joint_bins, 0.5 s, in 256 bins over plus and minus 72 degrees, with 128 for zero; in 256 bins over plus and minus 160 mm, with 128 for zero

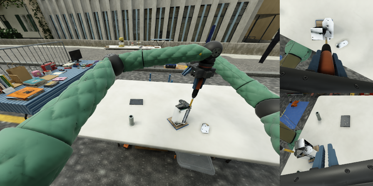R joints 79 37 -57 67 -63 104 -77, 916 -249 372, -30 64 -71, 91 42 0, 10. L joints 98 2 -83 86 -83 97 102, 701 -275 377, 0 -1 -100, 30 -96 1, 30. Torso joints 658. Base. Camera 155 7 675, 82 12 -56, 14 -99 -1

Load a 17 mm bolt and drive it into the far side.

128 128 128 128 128 128 128 23 128 128 128 128 128 128 128 0 128 128 128 128
